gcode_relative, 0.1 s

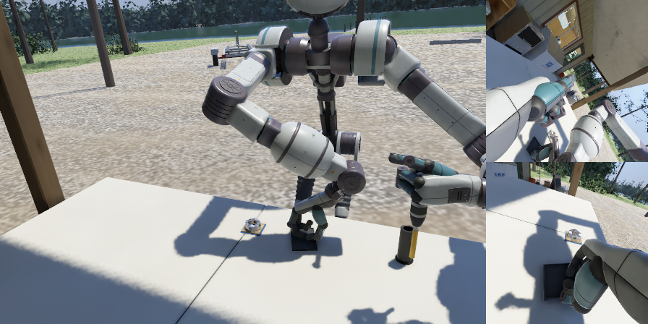R 541 72 4, 26 -1 -97, -15 -99 -3, 0, tips 24 44 133, 27 73 135, 9 55 93. L 645 308 331, -57 -82 1, -82 57 7, 0, tips 84 -118 98, 32 -44 78, 7 -43 73. Base. Camera 1418 326 675, -81 -43 -39, -43 90 -8

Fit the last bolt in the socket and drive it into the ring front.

T1 G91 G1 X-0.6 Y-1.8 Z-0.2
